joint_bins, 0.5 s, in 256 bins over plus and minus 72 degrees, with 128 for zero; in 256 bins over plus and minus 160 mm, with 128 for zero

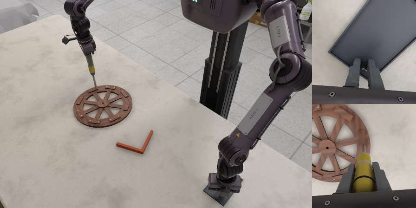R joints 47 73 -65 86 -73 -10 117, 423 -458 958, -1 0 -100, -32 -95 0, 29. L joints 64 44 -123 59 -36 7 -27, 450 402 775, 0 0 -100, -63 78 0, 12. Torso joints 896. Base. Camera 950 569 1739, -50 -51 -70, -71 70 -1

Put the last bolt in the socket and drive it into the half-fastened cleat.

127 126 127 125 130 128 126 0 128 128 128 128 128 128 128 0 128 128 128 128
